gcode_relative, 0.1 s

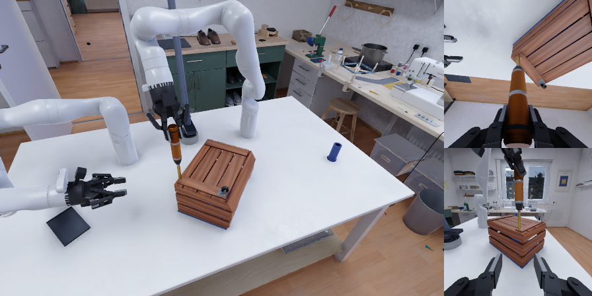R 422 -340 199, 0 99 -15, 100 0 0, 50. L 425 -138 378, 48 6 -87, -14 99 0, 31. Camera 1016 -216 807, -71 29 -64, 36 93 3

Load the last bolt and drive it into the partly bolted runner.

T2 G91 G1 X0.0 Y0.0 Z0.0 A0.0 B0.0 C0.0 S1.1
